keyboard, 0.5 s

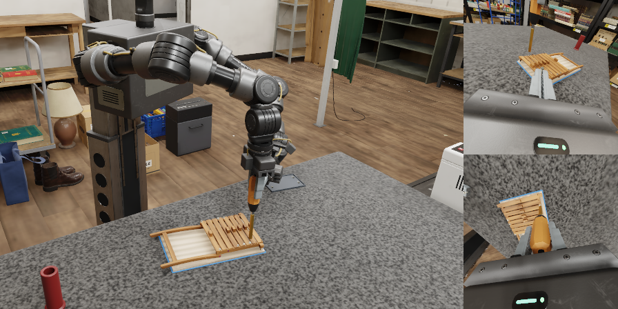R 96 615 1024, -3 100 -1, 36 0 -93, 31. L 124 729 1233, -34 16 -93, -94 0 35, 2. Base. Camera 829, 2 44 90, 100 -5 0

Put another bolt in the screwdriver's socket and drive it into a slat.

R> a10 r1 s4 x31
